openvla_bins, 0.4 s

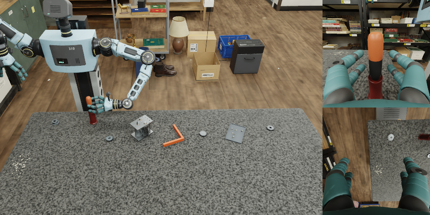R -794 -164 1411, 1 77 64, 100 -2 1, 112, tips 19 -66 131, 19 66 131, -19 66 131, -19 -66 131. L -424 -17 1607, -100 2 -1, -2 -63 77, 52, tips 19 34 131, 19 -34 131, -19 -34 131, -19 34 131. Base. Camera 1146, 0 -77 -63

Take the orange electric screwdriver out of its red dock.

128 128 128 128 128 128 255 128 128 128 128 128 128 128 128 128 128 128 128 127 129 126 128 128 128 117 128 128 128 128 128 128 128 128 128 128 128 128 128 128 128
